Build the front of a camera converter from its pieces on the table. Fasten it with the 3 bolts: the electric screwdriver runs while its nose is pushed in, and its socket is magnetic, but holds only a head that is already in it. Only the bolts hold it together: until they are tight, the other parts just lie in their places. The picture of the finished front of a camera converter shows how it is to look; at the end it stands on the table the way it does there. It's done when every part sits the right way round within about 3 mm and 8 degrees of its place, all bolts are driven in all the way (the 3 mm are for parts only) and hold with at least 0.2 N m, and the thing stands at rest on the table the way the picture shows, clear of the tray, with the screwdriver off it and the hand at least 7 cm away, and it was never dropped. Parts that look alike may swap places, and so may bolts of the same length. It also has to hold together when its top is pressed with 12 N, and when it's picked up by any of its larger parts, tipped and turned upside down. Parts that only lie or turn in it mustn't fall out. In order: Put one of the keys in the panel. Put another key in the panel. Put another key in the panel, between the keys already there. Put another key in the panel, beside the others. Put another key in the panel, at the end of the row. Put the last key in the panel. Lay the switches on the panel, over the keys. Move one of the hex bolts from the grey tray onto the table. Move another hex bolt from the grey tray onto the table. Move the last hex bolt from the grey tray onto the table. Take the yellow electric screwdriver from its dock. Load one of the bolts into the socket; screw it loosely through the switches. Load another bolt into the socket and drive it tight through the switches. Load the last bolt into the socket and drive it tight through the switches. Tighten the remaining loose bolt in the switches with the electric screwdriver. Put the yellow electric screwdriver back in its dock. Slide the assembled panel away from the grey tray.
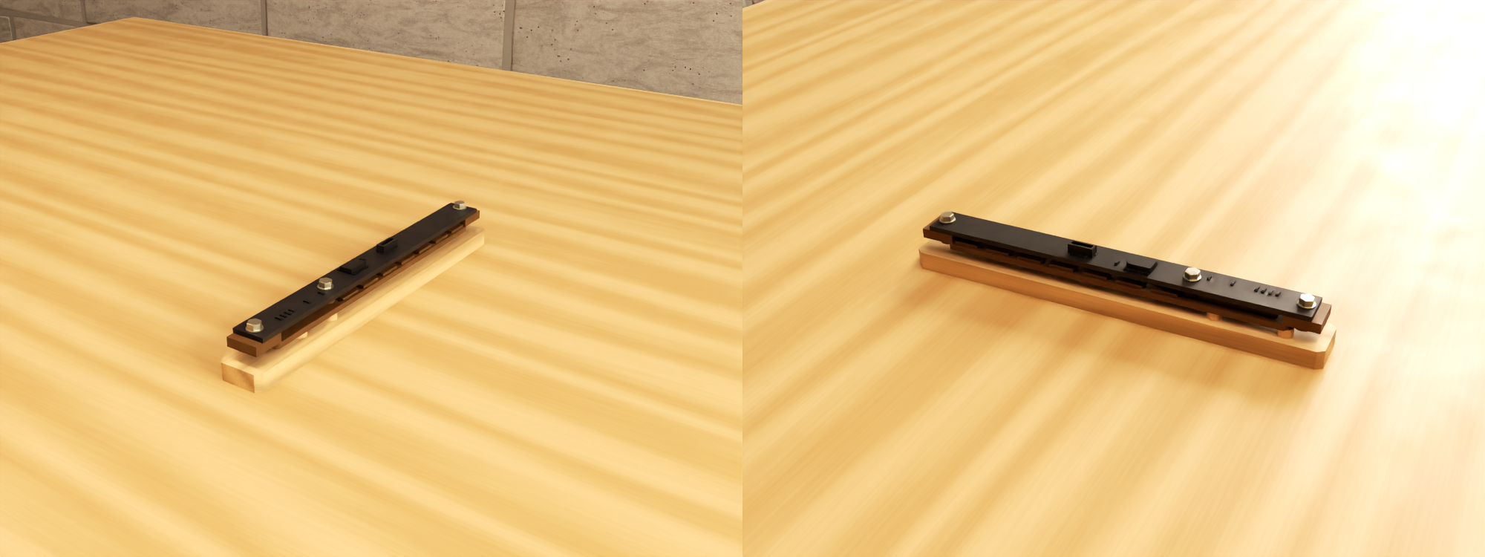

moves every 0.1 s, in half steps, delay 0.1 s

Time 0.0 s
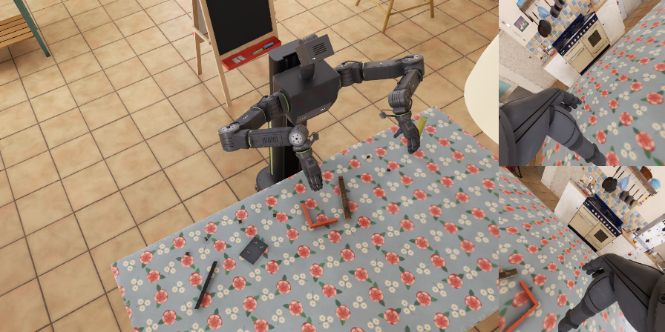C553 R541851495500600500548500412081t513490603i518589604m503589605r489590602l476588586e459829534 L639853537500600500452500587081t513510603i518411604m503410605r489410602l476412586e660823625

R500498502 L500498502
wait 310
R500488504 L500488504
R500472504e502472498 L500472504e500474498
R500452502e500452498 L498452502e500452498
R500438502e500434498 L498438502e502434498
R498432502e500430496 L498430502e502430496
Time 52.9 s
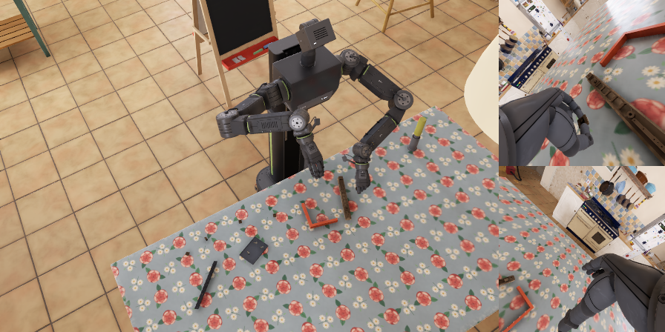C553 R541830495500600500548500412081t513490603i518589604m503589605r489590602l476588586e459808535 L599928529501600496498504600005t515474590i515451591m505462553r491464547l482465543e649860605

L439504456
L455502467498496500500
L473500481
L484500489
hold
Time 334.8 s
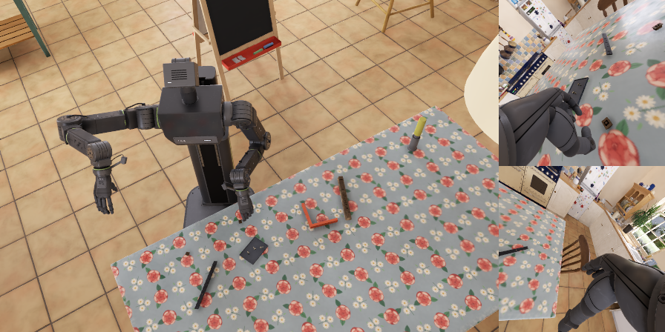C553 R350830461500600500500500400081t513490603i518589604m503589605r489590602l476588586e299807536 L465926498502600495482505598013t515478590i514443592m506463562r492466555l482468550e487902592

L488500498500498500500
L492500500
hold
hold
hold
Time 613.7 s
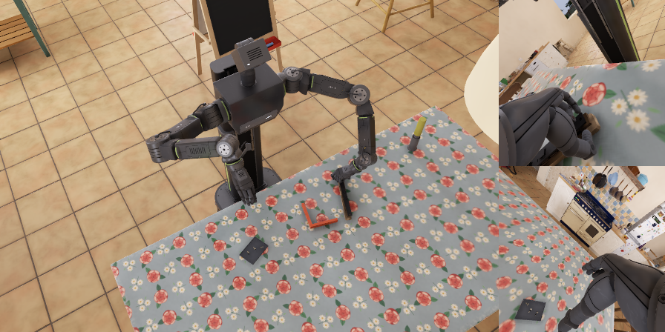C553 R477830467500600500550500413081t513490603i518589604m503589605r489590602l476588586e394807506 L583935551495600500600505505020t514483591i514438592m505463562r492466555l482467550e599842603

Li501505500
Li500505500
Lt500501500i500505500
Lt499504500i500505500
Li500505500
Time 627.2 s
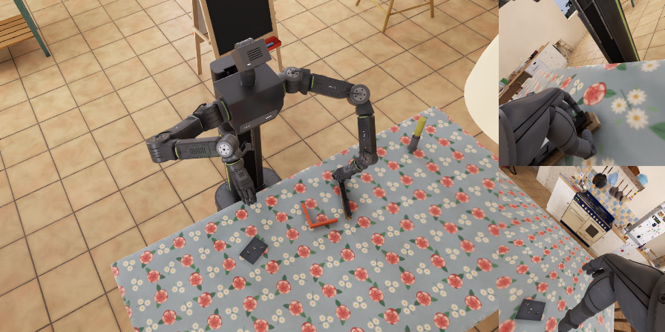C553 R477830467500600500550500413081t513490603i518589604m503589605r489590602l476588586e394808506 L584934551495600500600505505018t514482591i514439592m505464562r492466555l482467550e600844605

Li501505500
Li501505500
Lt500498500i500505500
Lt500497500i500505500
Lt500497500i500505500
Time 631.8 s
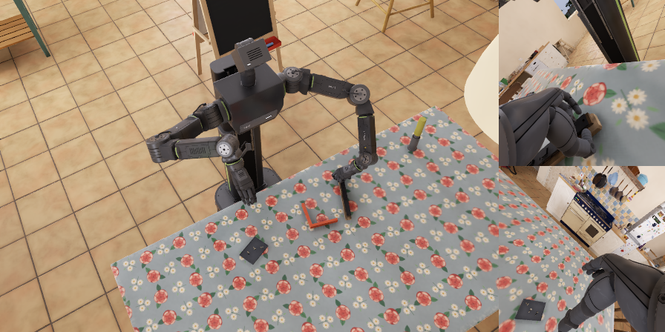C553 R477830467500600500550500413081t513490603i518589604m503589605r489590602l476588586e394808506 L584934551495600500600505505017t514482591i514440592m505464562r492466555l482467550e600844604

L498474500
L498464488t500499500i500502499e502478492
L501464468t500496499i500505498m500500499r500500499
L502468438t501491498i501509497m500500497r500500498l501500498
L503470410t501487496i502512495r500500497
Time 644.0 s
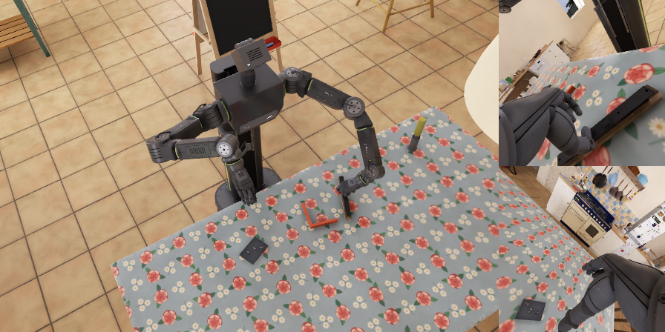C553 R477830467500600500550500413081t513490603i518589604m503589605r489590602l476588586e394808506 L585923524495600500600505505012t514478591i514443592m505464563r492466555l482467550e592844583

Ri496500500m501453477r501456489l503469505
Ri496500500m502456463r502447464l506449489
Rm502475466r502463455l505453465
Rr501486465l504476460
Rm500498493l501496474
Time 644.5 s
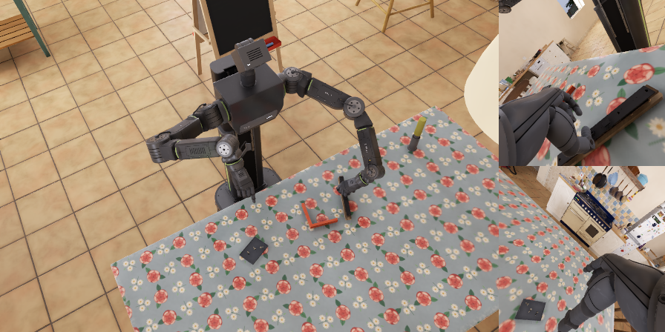C553 R477830467500600500550500413061t513490603i513588604m505537569r491534565l483533567e394808506 L585923524495600500600505505012t514478591i514443592m505464563r492466555l482467550e592844583

Rm500499495r500500496l500500493
Rr500500498l500500498
hold
Rl500500499
Rl500500499
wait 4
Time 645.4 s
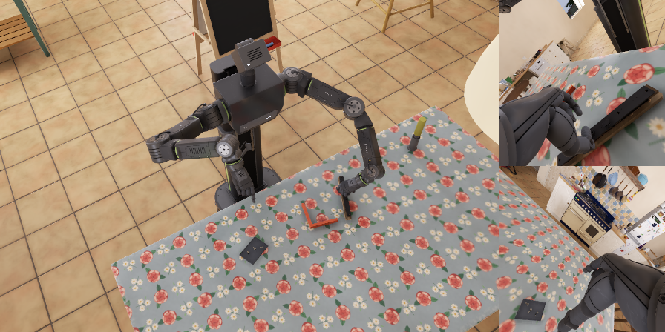C553 R477830467500600500550500413060t513489603i513588604m505536562r491533555l482532550e394808506 L585923524495600500600505505012t514478591i514443592m505464563r492466555l482467550e592844583

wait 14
R500502502t500504501i500496501
R498510500t500508501i500490497
R496524498500498500500t500511496i500488492e494504502
R494546494t500513490i500490489
R494568490498496498500t500512487i500491488
R492590486498494498500t500510489i501490493
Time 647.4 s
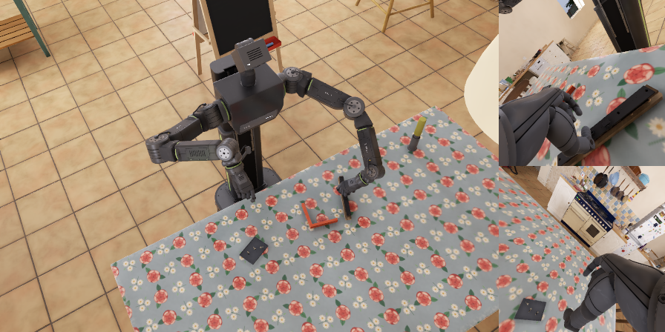C553 R476835466500600500550500414038t513504598i513573597m505536562r491533555l482532550e393809506 L585923524495600500600505505012t514478591i514443592m505464563r492466555l482467550e592844583

R491606484498492498500t501511494i501490496
R489616482498492500500t501511498i501491499
R487622484498492498500t501511500i500495500e484540501
R485624483498494498500t500502500i500495500
R485624483498494498500
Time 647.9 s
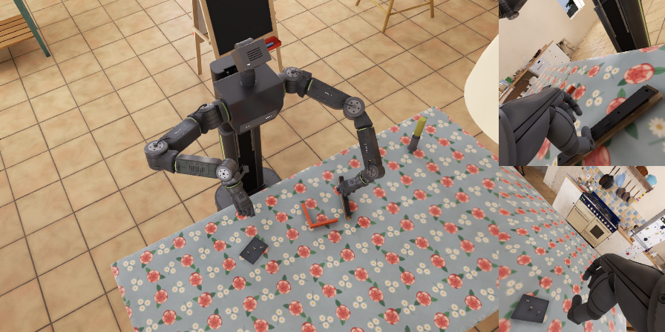C553 R474860462501600499555499417016t514520591i514559591m505536562r491533555l482532550e389818506 L585923524495600500600505505012t514478591i514443592m505464563r492466555l482467550e592844583

R487624484498492498500t500498500i500498500
R489624482498492498500t500502500
R491622480498492498500t500504500
R491622482496494498500t500502499i500497499
R489620482496494498500t500505498i501493498m500500498r500501498l501501498e519530485
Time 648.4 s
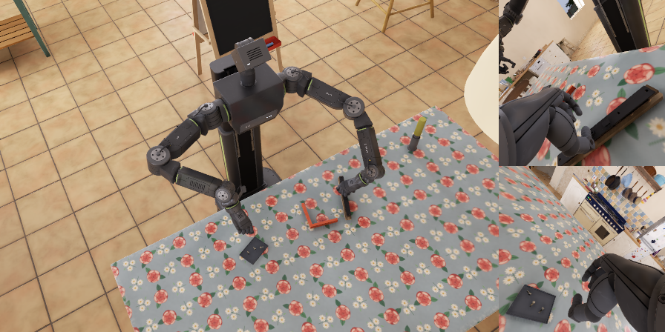C553 R472888457502600499560498420014t514521591i514557591m505536562r491533555l482532550e388827506 L585923524495600500600505505012t514478591i514443592m505464563r492466555l482467550e592844583

R487620482496492498500t501509497i502489496m500500497r500500497
R487618478498492498500t500500501i499502501m500501501r500500501l501500500
R489616478498492498500i499506502m500500502r500500502l500500501
R491606480m500500502r500500502
R492588486496496500500
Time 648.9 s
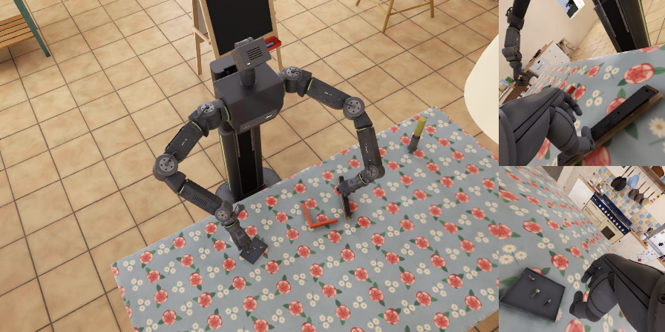C553 R469914453503600498565496424011t514523591i514555591m505536562r491534555l482533550e393834503 L585923524495600500600505505012t514478591i514443592m505464563r492466555l482467550e592843583

R494562492
R498538496498498500500
R500522498
R500514500
R500508500
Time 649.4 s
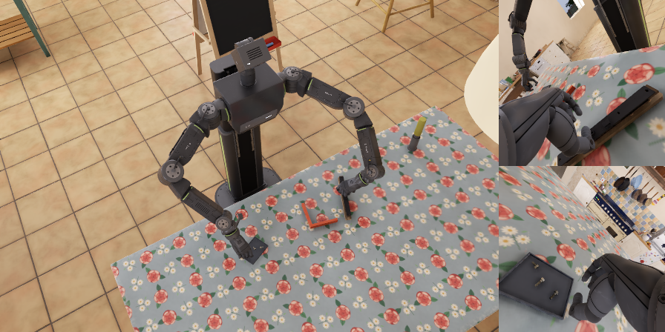C553 R468926451503600497566495425013t514522591i514557592m505536562r492534556l482533550e398841501 L585923524495600500600505505012t514478591i514443592m505464563r492466555l482467550e592843583

hold
hold
hold
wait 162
R500488502
R500478502
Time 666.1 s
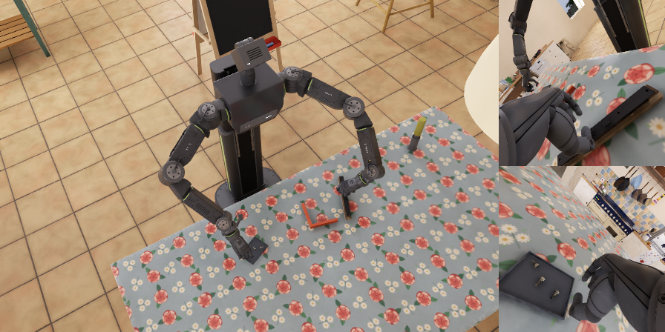C553 R468927450503600496566495425013t514522591i514557592m505536562r492534556l482533550e398842501 L585923524495600500600505505012t514478591i514443592m505464563r492466555l482467550e592843583

R500478502
hold
hold
hold
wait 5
R504498506504502494500
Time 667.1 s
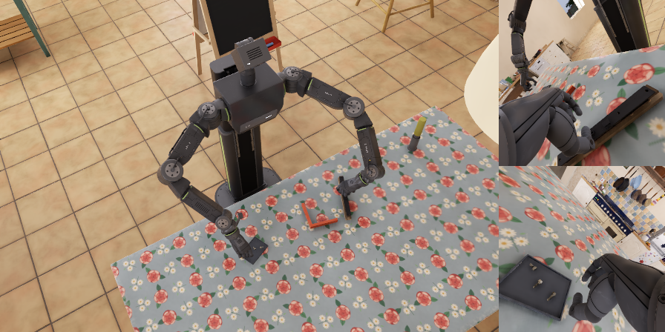C553 R469924450503600496566495425013t514522591i514557592m505536562r492534556l482533550e397840501 L585923524495600500600505505012t514478591i514443592m505464563r492466555l482467550e592843583

R516498513515512484500e510496494
R533496523529526471500
R555490534547542456500e520498489
R575482542566560442500e524500487
R591470545584576429500e529500485 L500498502
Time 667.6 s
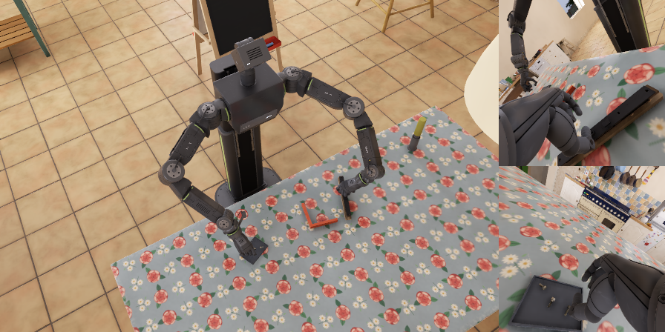C553 R476923455524596514551500414013t514522591i514557592m505536562r492534556l482533550e399840500 L585923524495600500600505505012t514478591i514443592m505464563r492466555l482467550e592843583

R601456539603590419500e533500485
R603444525617602414500e537500485
R598434507629610410500e539500485
R586434489639616409500e541502485
R569440470645620409500
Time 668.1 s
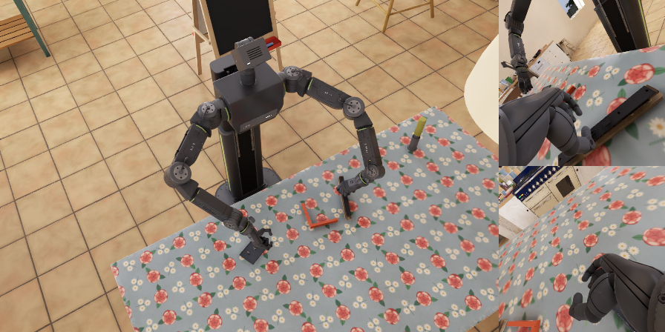C553 R500911461590533527501562421013t514522591i514557592m505536562r492534556l482533550e405840497 L585923524495600500600505505012t514478591i514443592m505464563r492466555l482467550e591843583

R551450456649620411500e541502485
R534466449645616415500e540502487
R516486448637610420500e538502489
R502500454625602426500e536502491
R493512462610590434500e532502493
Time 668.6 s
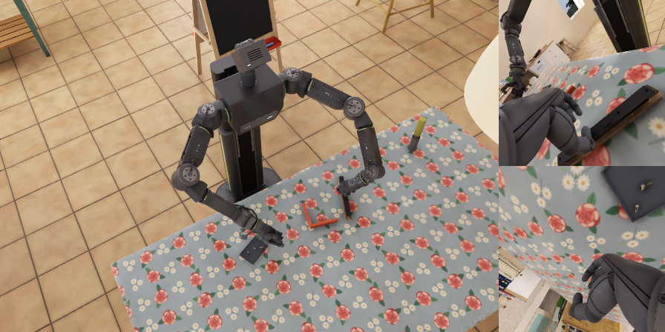C553 R509901449585482451523597505013t514522591i514557592m505536562r492534556l482533550e413840494 L585923524495600500600505505012t514478591i514443592m505464563r492466555l482467550e592844584

R489518474592578443500e528502495
R489518482572564454500e524502495
R490514490551546466500
R492510496531528479500e512502498
hold
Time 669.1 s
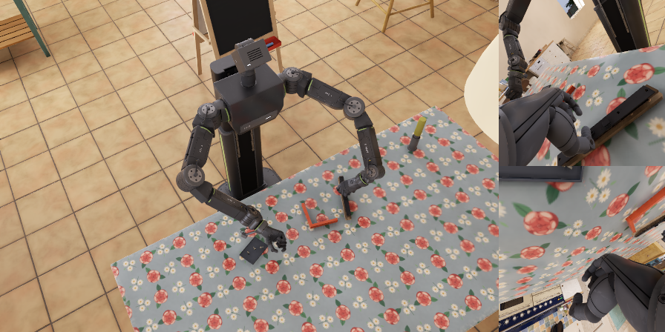C553 R506905441536507407574559533013t514522591i514557592m505536562r492534556l482533550e418840493 L585923524495600500600505505012t514478591i514443592m505464563r492466555l482467550e592844584

hold
R498500502500502500500
hold
R500498502
hold
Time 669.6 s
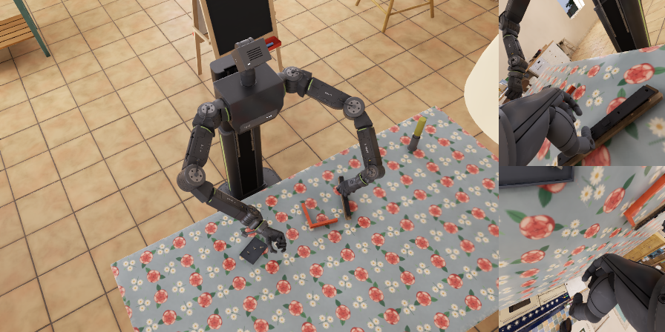C553 R505906440533509406576556532013t514522591i514557592m505536562r492534556l482533550e419840493 L585923524495600500600505505012t514478591i514443592m505464563r492466555l482467550e592843583

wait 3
R498500500506506496500
R496506500516516489500e510500498
R492514498533530479500
R488522500547546468500e522496497
R482530499561564458500e528494495
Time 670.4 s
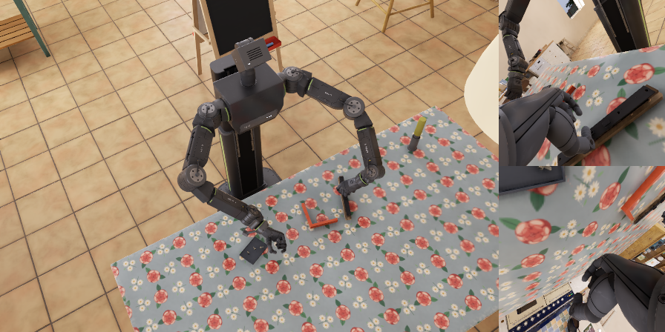C553 R505907440526516405582548530013t514522591i514557592m505536562r492534556l482533550e420840493 L585923524495600500600505505012t514478591i514443592m505464563r492466555l482467550e592843583

R478536505572580448500e536490493
R474544511578596441500e540492493
R469546517580610435500e544488495
R463548525578624431500e548488496
R459548533572636430500e550486498
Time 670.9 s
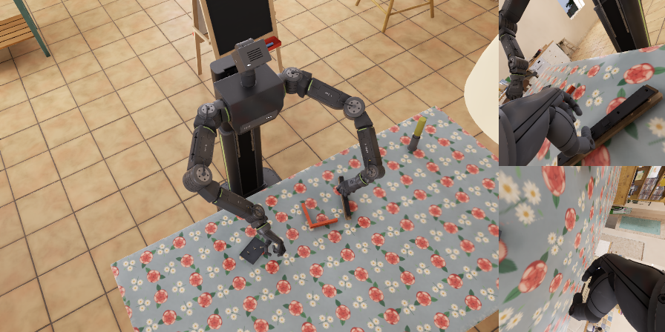C553 R499918442486563424599503484013t514522591i514557592m505536562r492534556l482533550e427838492 L585923524495600500600505505012t514478591i514443592m505464563r492466555l482467550e592844584

R453546540562646432500e552486498
R451536544550652438500e554484500
R446528548538654445500e552484500
R446520550524652455500e552484502
R444514550513644466500e550486504
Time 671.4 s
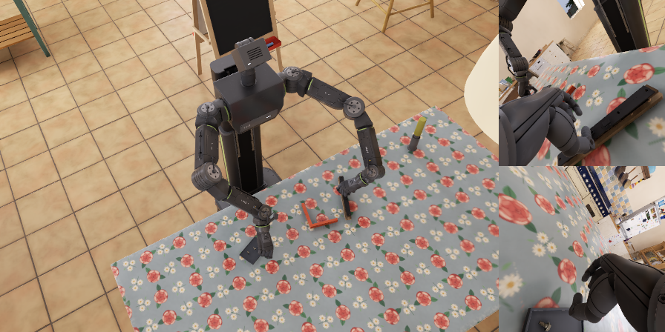C553 R488928452481597487526492404013t514522591i514557592m505536562r492534556l482533550e436834491 L585923524495600500600505505012t514478591i514443592m505464563r492466555l482467550e592843583

R446504548503632478500e546486506
R448498546496618486500e542488505 Le494502492
R455496543492600494500e536492505
R463494537490580498500e530496505
R473490529492558502500 Le498504496
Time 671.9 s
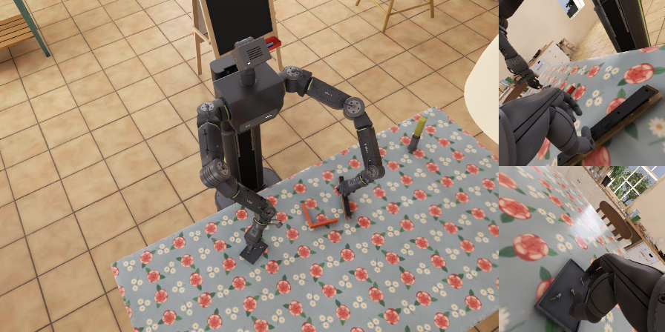C553 R477930463497600501433498425013t514522591i514557592m505536562r492534556l482533550e445831492 L585923524495600500600505505012t514478591i514443592m505464563r492466555l482467550e592843583

R483494519494534502500e516500503
R492498510498516502500
hold
hold
hold
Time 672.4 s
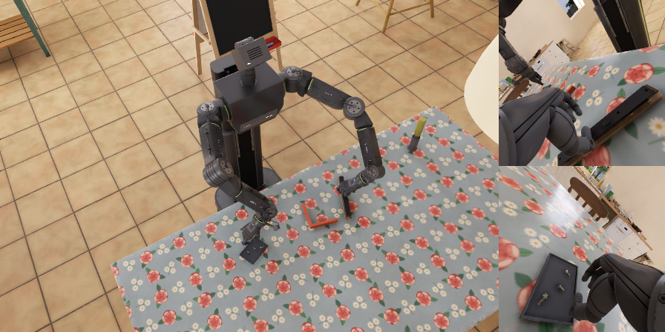C553 R474929466496600497416495447013t514522591i514557592m505536562r492534556l482533550e447830492 L585923524495600500600505505012t514478591i514443592m505464563r492466555l482467550e592843583

hold
R498498502
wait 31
R500504498500498500500t501504500i501496500
R504516490500494500500t501504499i501497499r500500499
R507526484498490500500t501508497i501493497m500500498r500500498l500500498
R509532482498488500500t501512495i501490495m500500497r500500497
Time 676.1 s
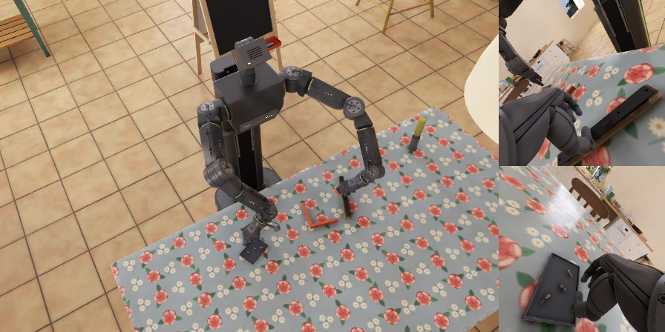C553 R474930466496600498416495445009t515524591i515555592m505536562r492534555l482533550e448831492 L585923524495600500600505505012t514478591i514443592m505464563r492466555l482467550e592843583

R506530486498488500500t501511495i502490495l501500498e506534504
R504524492i501493497m500500497r500500498l501501498
R500518496t499492503i498506504m500500502r500500502l500500501e494528502
R500516500t499491504i498507504m500501503r500500502
R498514500i498507504
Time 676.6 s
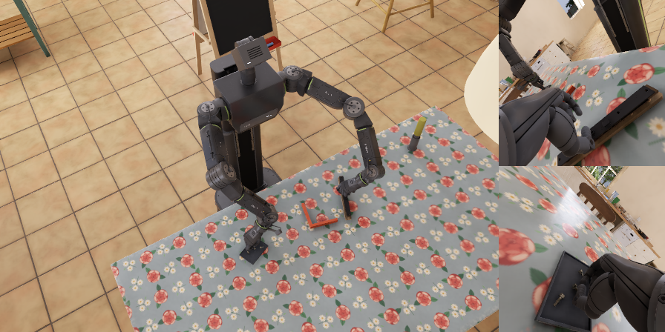C553 R476937462495600497420494440000t515532588i516548589m505536560r492534553l482533548e449838493 L585923524495600500600505505012t514478591i514443592m505464563r492466555l482467550e591843583

R498514500m500500502r500500502l500500501
R498512502i500501501m500500501r500500501
hold
R498506502t500499501l501500501
hold
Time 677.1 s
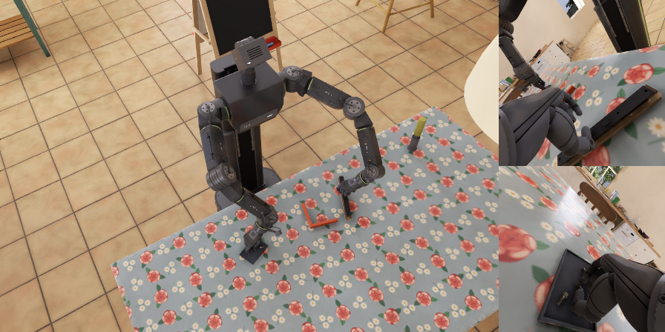C553 R476939462496600496420494440006t515527589i515553591m505537562r492533555l482533549e449840493 L585923524495600500600505505012t514478591i514443592m505464563r492466555l482467550e591843583

Rt500499502
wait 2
Ri499501501
Rt499498503
hold
R498502502t500497503
R498500502t500501502i500497501
Rt500503501i500495501
Ri501495500
Rt500503500i501494500
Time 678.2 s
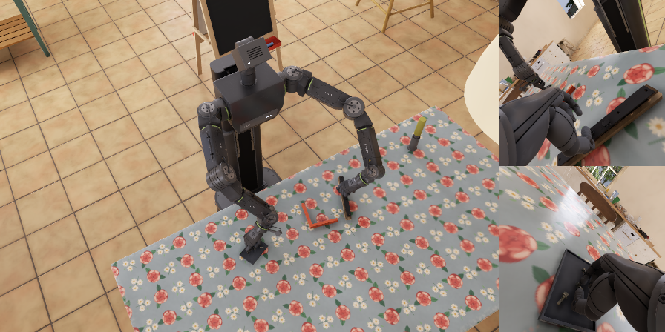C553 R476938462496600496420494440002t514529591i515550592m505537562r492534555l482533550e449840493 L585923524495600500600505505012t514478591i514443592m505464563r492466555l482467550e591843583

Rt500503500i501495500
Ri500495500
Rt500503500i500496500
Rt500500499i500499499
Rt501502498i501497498m500500498r500500498l500500499
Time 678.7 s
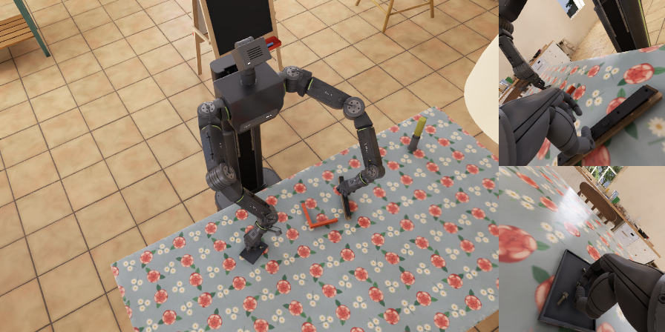C553 R476938462496600496420494440000t514532591i516544592m505537562r492534555l482533550e449840493 L585923524495600500600505505012t514478591i514443592m505464563r492466555l482467550e591843583

Rt501503498m500500497l500500498
R498500502i501496498r500500497
Rm500500497l500500498
Rm500500497r500500498l500500498
Rr500500498
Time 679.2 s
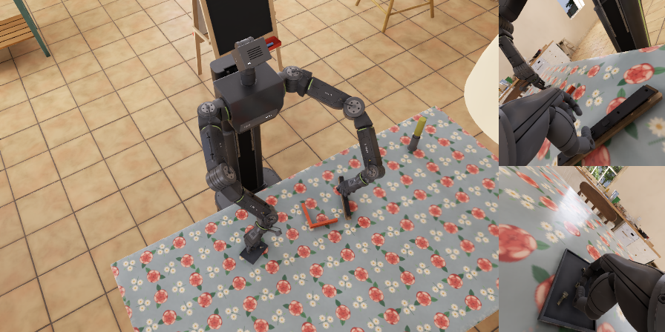C553 R476939462496600496420494440000t515532590i517544591m505537559r492533553l482533548e449840493 L585923524495600500600505505012t514478591i514443592m505464563r492466555l482467550e591843583

Rm500500497r500500498l500500498
Rr500500498
Rm500500498r500501498l500501498
Rm500501498
hold
Rr500501499
Rl500500499
hold
Rr500501499
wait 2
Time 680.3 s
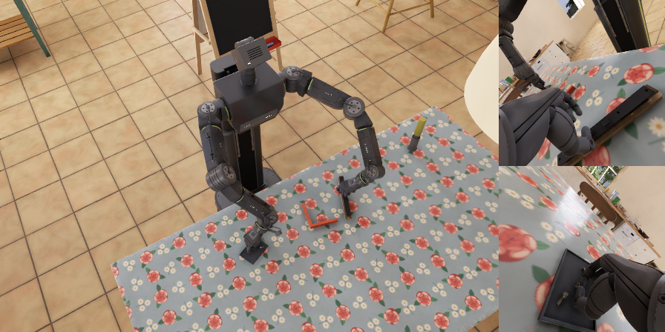C553 R476939462496600496420494440000t515532590i517544591m505538554r492535549l482534544e449840493 L585923524495600500600505505012t514478591i514443592m505464563r492466555l482467550e592843583

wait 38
R498496502
R498482502
R500470504500498500500
R504468510500492500500
R508474514500482500500
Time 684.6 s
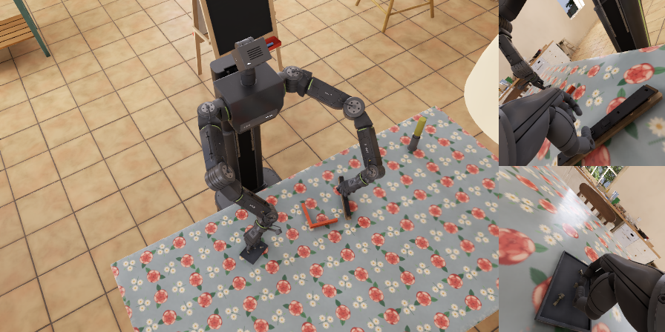C553 R476936463496600496421494439000t515532590i517544591m505538554r492536548l482534543e448838493 L585923524495600500600505505012t514478591i514443592m505464563r492466555l482467550e592843583

R513482520500470500500
R517488525500462500500
R521494531500458500500e494492498
R521496533500456500500 Le496504494
R523496531500454500500e492496500
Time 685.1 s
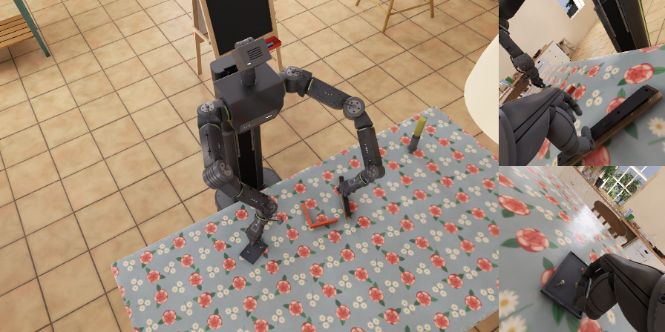C553 R480933468497600495438494421000t515532590i517543591m505538554r492536548l482534543e447834492 L585923524495600500600505505012t514478591i514443592m505464563r492466555l482467550e592844583

R523496531500454500500e484502497 Le494500492
R521500533500454500500e478512497
R521498533500454500500e472516497
R523494531500454498500e472512497
R523496531500454498500
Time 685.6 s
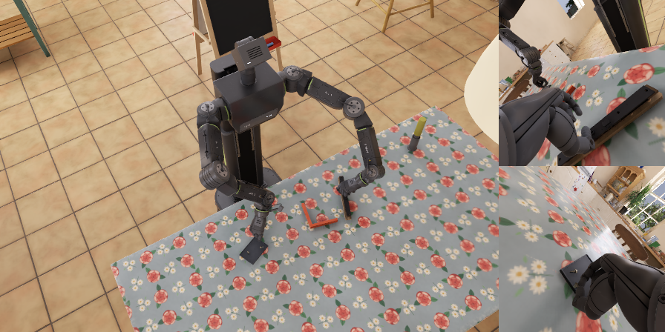C553 R485932474498600494470494405000t515532590i517543591m505538554r492536548l482534543e443834492 L585923524495600500600505505012t514478591i514443592m505464563r492466555l482467550e591843583

R523498531502454498500t501504499e474514497
R521496531502454500500e472514499 Le496504496
R521498533500454500500e466520501
R521496533500454500500e464524501
R521500533500454498500e460532503
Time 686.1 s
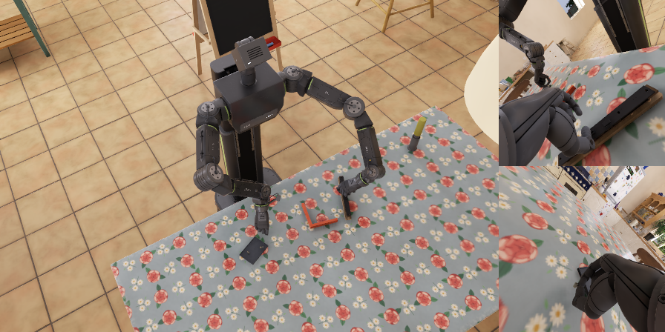C553 R491931481500600495505495400000t515532590i517544591m505538554r492536548l482534543e437837491 L585923524495600500600505505012t514478591i514443592m505464563r492466555l482467550e591843583

R523500533500454498500e456534505
R523498533500454498500e458534507
R521500533500454500500e460534509
R521502533500454500500
R521502533500454498500e478516505
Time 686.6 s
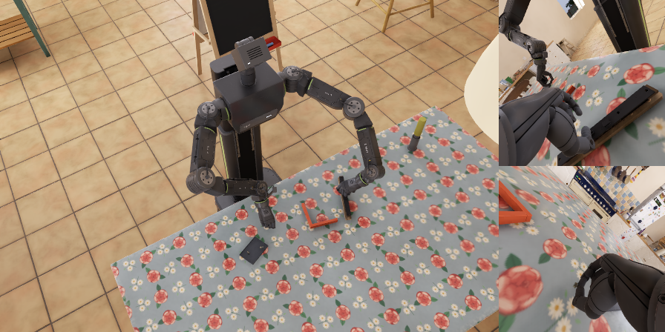C553 R496931488502600495540495408000t515532590i517544591m505538554r492536548l482534543e428844492 L585923524495600500600505505012t514478591i514443592m505464563r492466555l482467550e591844583

R521502535502454498500e478518505
R521502537502454498500
R523500535500454498500
R523500533500454498500
R523500533500454500500
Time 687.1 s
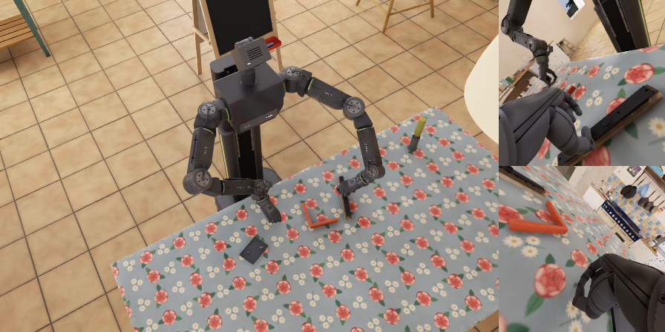C553 R502932495504600496569495428000t515532590i517544591m505538554r492536548l482534543e424846493 L585923524495600500600505505012t514478591i514443592m505464563r492466555l482467550e592844583

R521502535500454500500e504498500
R521502535500454500500
R521504535502456498500
R523502537502454498500
R523502537500454500500
